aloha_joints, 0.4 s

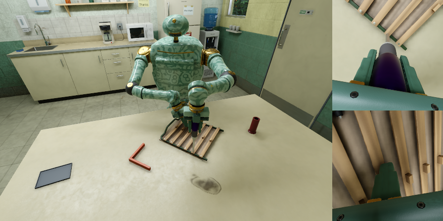R joints 71 6 -89 95 -150 73 -90, 427 144 35, 16 48 -86, 28 82 50, 0. L joints 92 25 -70 61 119 -125 87, 634 215 180, 0 1 -100, -17 99 1, 36. Torso joints 261. Base. Camera 1240 258 692, -80 -24 -55, -27 96 -3
[1.614, 0.432, -1.225, 1.060, 2.080, -2.181, 1.516, 0.33, 1.248, 0.097, -1.550, 1.655, -2.612, 1.269, -1.575, 0.00, 0.261, 0.000, 0.000, 0.000]

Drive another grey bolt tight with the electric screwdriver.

[1.611, 0.425, -1.223, 1.043, 2.073, -2.178, 1.504, 0.23, 1.240, 0.092, -1.555, 1.640, -2.610, 1.264, -1.579, 0.00, 0.261, 0.000, 0.000, 0.000]
